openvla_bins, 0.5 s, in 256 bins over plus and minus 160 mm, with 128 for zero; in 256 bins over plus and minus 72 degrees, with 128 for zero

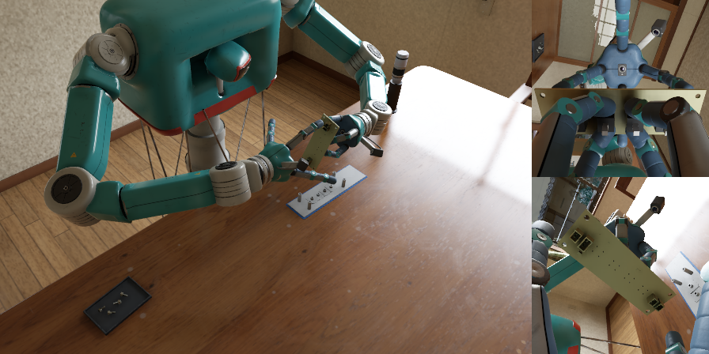R 84 -59 947, 70 -33 63, -31 66 69, 126, tips 0 -73 123, 94 0 111, 0 73 123, -96 0 108. L 127 -78 988, -70 34 -63, 67 1 -74, 16, tips 0 14 122, 15 0 122, 0 -15 122, -16 0 122. Base. Camera 816, 1 -74 -67

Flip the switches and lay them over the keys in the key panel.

137 125 138 128 128 127 255 128 128 128 128 128 128 128 128 128 128 128 128 128 128 128 128 128 128 3 128 128 128 128 128 128 128 128 128 128 128 128 128 128 128
